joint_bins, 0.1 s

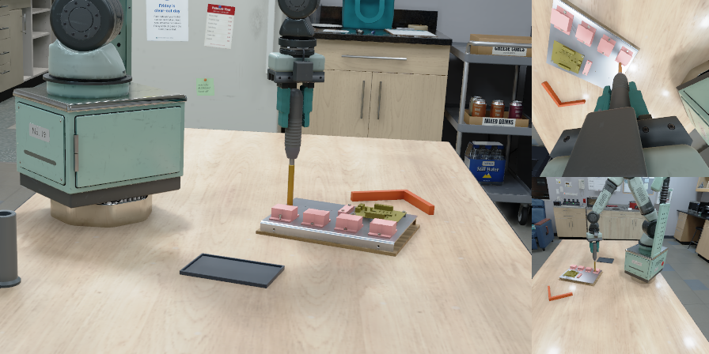R joints -47 26 -4 124 5 30 63, 276 241 209, -1 1 -100, -40 -91 -1, 31. Camera 1439 -890 502, -71 66 -24, 67 74 4

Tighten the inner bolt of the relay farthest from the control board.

128 129 128 128 128 127 127 0
